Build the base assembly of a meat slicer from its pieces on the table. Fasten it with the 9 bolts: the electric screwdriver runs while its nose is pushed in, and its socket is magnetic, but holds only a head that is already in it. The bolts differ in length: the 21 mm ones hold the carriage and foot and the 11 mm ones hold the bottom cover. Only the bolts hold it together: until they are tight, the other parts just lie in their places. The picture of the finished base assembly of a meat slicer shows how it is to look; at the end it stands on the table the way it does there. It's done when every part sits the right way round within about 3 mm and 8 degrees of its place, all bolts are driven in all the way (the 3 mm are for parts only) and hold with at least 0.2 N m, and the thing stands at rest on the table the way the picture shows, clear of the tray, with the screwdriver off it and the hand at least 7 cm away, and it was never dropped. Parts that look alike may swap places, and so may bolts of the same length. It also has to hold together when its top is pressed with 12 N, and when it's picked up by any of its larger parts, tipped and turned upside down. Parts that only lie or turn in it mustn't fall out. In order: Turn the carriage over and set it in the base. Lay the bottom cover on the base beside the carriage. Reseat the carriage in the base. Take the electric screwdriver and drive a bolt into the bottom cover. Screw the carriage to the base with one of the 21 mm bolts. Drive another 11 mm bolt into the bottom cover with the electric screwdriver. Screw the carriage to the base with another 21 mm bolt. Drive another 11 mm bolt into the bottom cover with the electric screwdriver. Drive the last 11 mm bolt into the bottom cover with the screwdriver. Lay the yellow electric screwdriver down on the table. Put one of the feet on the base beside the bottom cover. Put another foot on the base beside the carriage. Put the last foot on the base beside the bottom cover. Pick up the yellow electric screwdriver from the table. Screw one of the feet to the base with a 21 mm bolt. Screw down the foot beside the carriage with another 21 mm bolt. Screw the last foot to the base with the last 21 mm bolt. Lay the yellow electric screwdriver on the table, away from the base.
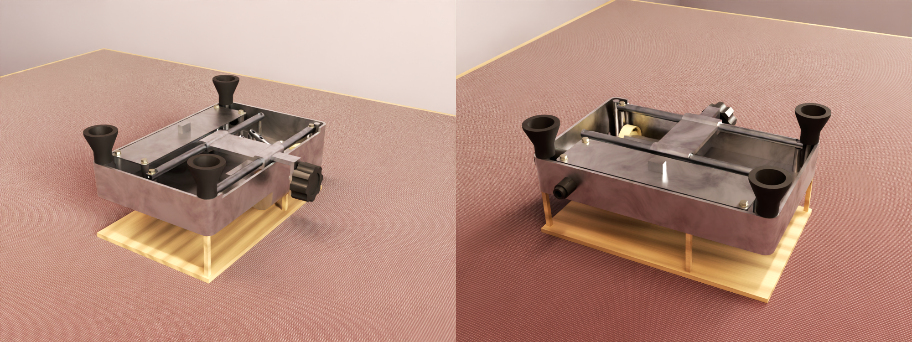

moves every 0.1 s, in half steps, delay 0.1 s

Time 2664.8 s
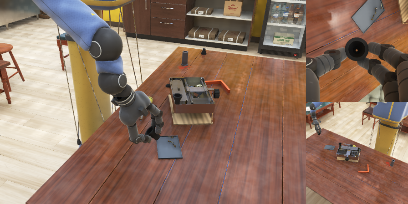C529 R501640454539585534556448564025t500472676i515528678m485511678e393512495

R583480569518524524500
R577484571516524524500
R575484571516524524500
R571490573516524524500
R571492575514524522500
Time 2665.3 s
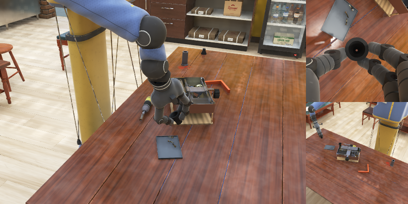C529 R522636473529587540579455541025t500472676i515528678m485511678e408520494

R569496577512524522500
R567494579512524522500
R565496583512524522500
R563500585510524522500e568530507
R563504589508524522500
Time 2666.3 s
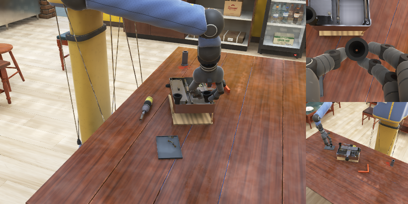C529 R556639517513587547599489492025t500472676i515528678m485511678e439535496

R539514564504516514500
R526518544504512510500
R512524522
R504524508500502500500
R498512502i500490497
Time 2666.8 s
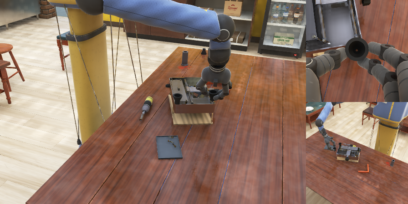C529 R564646529510587548598499481025t500472676i515528678m485511678e451539499

R498502502
hold
Rt500509497
hold
hold
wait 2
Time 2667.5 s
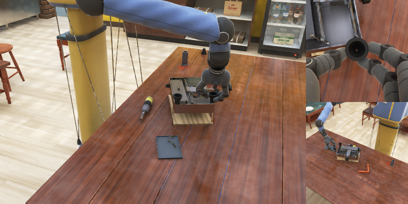C529 R564647529510587548598499481025t500472676i515528678m485511678e451540500

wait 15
Rm500496498
hold
Rm500496499
hold
hold
hold
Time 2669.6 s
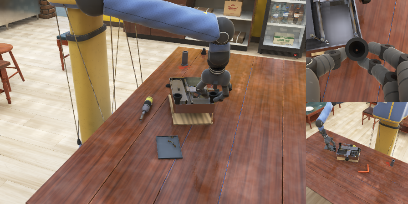C529 R564647529510587548598499481025t500472676i515528678m485512678e451540500

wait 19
R500500510498500502500
R506506526498500504500
R510512540496500504500
R510516544496500504500
R508514536496500504500
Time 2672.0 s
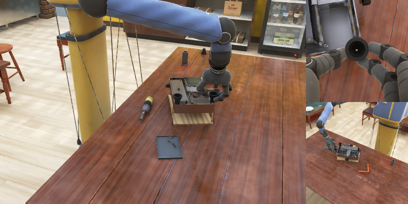C529 R566649533509588547598501481025t500472676i515528678m485511678e454542501

R504512520e520506506
R502510510
R500504504
hold
hold
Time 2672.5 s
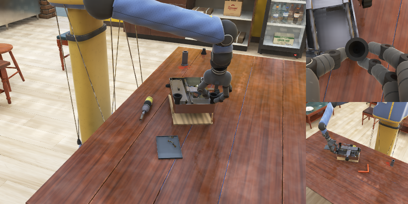C529 R567653538507589545598502481025t500472676i515528678m485511678e457544502

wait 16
R498498504
R498500506
R498502506
hold
R498500502
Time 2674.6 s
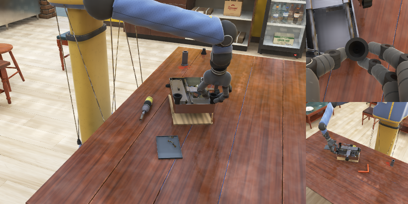C529 R567653539507589545598502481024t500472676i515528678m485511678e457544502

hold
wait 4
Rt500505498i500494498m500498499
Rt500501500i500499500m500499500
Rt500499500i500501500m500501500
Rt500498500i500503500m500503500
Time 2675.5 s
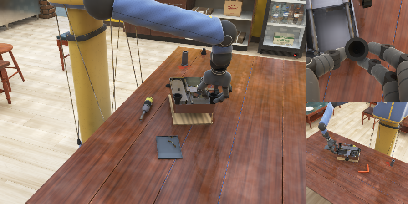C529 R567653539507589545598502481025t500472676i515528678m485511678e457544502

Rt500496500i500504500m500505500
Rt500493500i500506500m500510500
Rt500490500i500509500m500521500
Rt500494500i500506500m500521500
Rt500498500i500502500
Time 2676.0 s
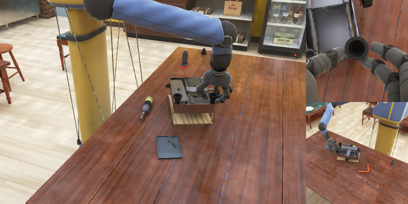C529 R567654539507589545598502481041t500464676i515534678m485521678e457544502

hold
hold
hold
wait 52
R500490502
R500472502
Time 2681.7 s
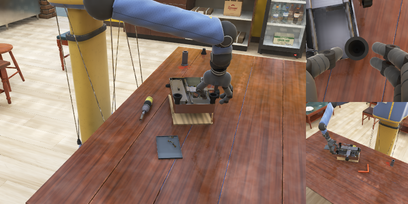C529 R567654539507589545598502481052t500462676i515537678m485537678e457544502

R500452502e502478494
R500440504500498498500e502458488
R500438516500492496500
R500440548498482490500
R505444580498476486500e504484496
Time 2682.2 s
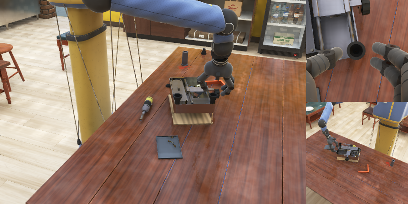C529 R567642539507589545599500483052t500462676i515537678m485537678e455537500

R509440590498472486500
R511436590496472484500
R509436594498472484500
R507438594498472484500
R507444594498472484500
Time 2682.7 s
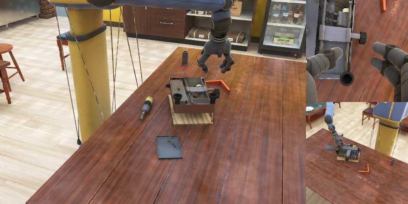C529 R569627562509589544599486508052t500462676i515537678m485537678e457533499

R507454594498472484500e530496506
R509468598498470484500
R509478604498468484500
R507480608496468482500
R507480610496468482500
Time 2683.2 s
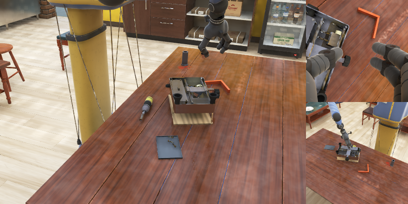C529 R572616588511589544589472535052t500462676i515537678m485537678e467533501

R509482610496468482500e554508524
R511484610496468482500
R511486610496468482500
R509490612496468482500
R509494610494468480500
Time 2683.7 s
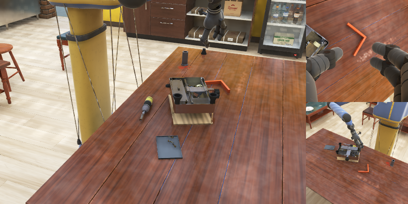C529 R575612617513589543569461561052t500462676i515537678m485537678e483537509

R509498610494468480500e568514541
R509498610496468482500
R509498610496468482500
R509500608494470482500
R507506608494470482500
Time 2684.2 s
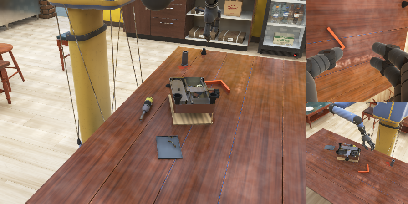C529 R578612646515589543540455580052t500462676i515537678m485537678e503541522

R507514606494468482500e565516559
R507518604494468482500
R509514604494470482500
R511514606494470480500
R509518608494470480500
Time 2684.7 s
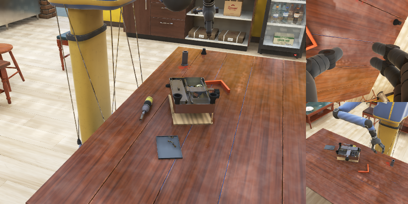C529 R580616674517589542507456590052t500462676i515537678m485537678e522545540

R505522608492468482500e555512580
R507526606492470482500
R509530602494470482500
R507532598494470484500
R509532594492472482500e533530580
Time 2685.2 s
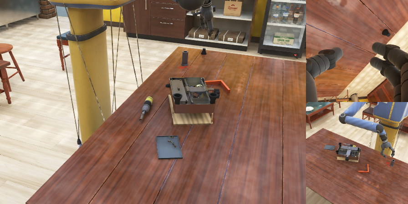C529 R583623702519589542474464589052t500462676i515537678m485537678e537550563

R511538596492472482500
R511546598494472484500
R511550598494472484500
R507556592494474484500
R507560586494474484500
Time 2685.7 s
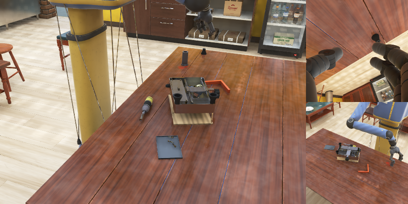C529 R586635728521589541446475580052t500462676i515537678m485537678e546556587

R505566580494476484500
R507566580494476484500
R507564582494476486500
R505560576494478486500e509510576
R503558568494480488500
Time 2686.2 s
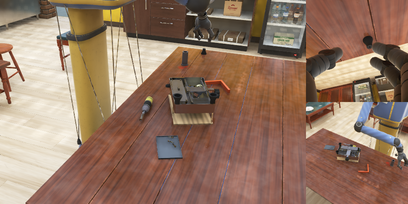C529 R589652750523589541426489566052t500462676i515537678m485537678e549562609

R503548560496482488500
R502540552498486490500
R500528540498488492500
R498518526498492496500
R500508512
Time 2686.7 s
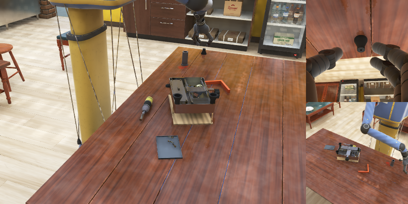C529 R590665766524588540415499553052t500462676i515537678m485537678e550564625

hold
R498498500
hold
hold
hold
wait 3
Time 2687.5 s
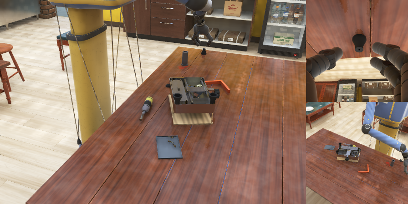C529 R590666767524588540415499552052t500462676i515537678m485537678e550564627

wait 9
R498498500500500498500m500499500
R498504502506500496500
R500512506514500492500t500501500i500498500m500498500
R500522508522500486500t500502500
R498526510528500482500t500506499i500495499m500496499
R498526510530500482500t500510498i500493499m500493499
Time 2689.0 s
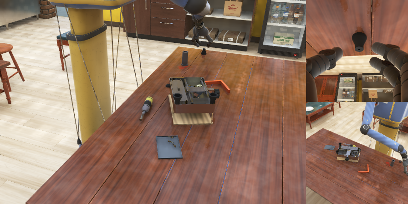C529 R591669769529583548415500552050t500463676i515535678m485535678e547569622

R500524510530500482500i500493499e468542460
R502522510526500484500t500497501i500501501m500501501
R502520514520500488500t500494502
R506520514514500492500
R508522518508500494500i500502500
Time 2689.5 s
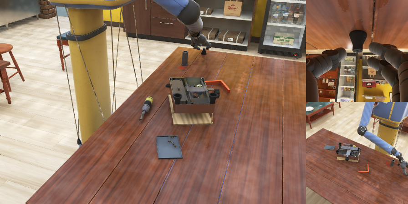C529 R591675772539566564415500552042t500467676i515531678m485532678e540579615

R510522520
R508524520
R504516514
R500504506
hold
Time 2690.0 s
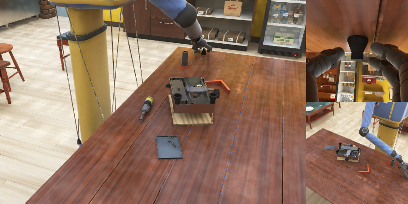C529 R594681777541563567415500552045t500465677i515533678m485533678e537583620

hold
hold
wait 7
Rt500501500i500499500m500499500
Rt500505500i500495500m500495500
hold
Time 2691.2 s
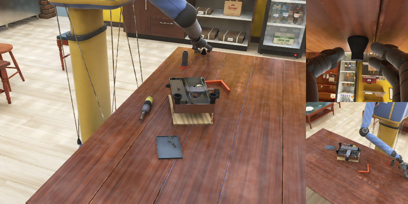C529 R594681777541563567415500552045t500466677i515533678m485533678e537583620

Rt500505500i500495500m500495500
Rt500505500i500495500m500495500
Rt500505500i500495500m500495500
Rt500505500i500495500m500495500
Rt500505500i500495500m500495500
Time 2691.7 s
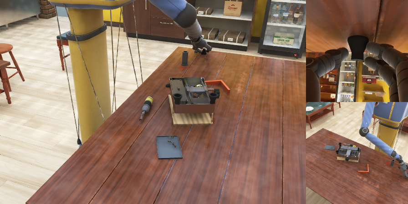C529 R594681777541563567415500552029t500474677i515525678m485525678e537583620

Rt500505500i500495500m500495500
Rt500502500i500499500m500495500
Rt500499500m500495500
Rm500495500
Rm500495500
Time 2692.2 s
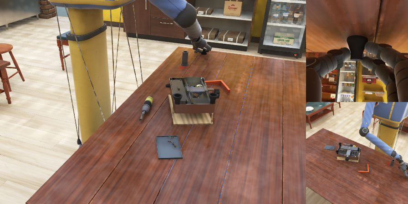C529 R594681777541563567415500552022t500476677i515523678m485518678e537583620

Rt500504499i500498499m500499499
Rt500507498i500496499m500498499
Rt500510497i500494498m500497498
Ri500493498m500495498
Rm500494498
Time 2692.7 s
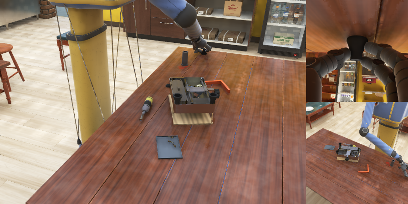C529 R594681777541563567415500552020t500478677i515523678m485517678e537583620

hold
hold
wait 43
R498486500
R496466496500500502500
R486450476498504506500
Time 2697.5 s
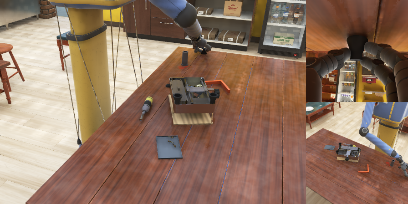C529 R594680777541563567415500552019t500478677i515522678m485517678e537583620

R472444450496508514500e509474438
R459442432496510518500
R455440428496512520500
R451442428494512522500e499476428
R453442426494512522500
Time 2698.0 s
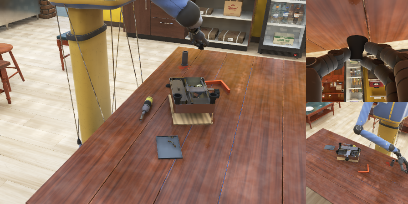C529 R585665761537570561420490560019t500478677i515522678m485517678e538577603

R457444426494512522500e497470434
R459450428494512522500
R457452428494512522500
R451454426494512522500e500470448
R449458424492514522500
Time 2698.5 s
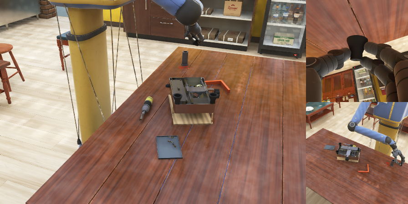C529 R573651740529579554431478569019t500478677i515522678m485517678e537571585

R449466420492514522500
R453472416494516520500e490470444
R455476414492518522500
R455474414492518522500
R455472414492516522500
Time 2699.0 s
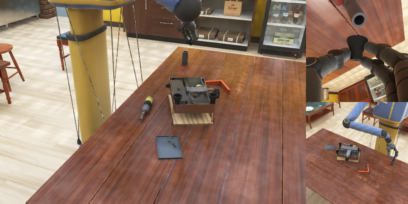C529 R560643717522586546447471580019t500478677i515522678m485517678e534563570

R453472414494516520500e485458440
R453472412492518520500
R455474410492518522500
R457480410494518522500
R459486408494518520500
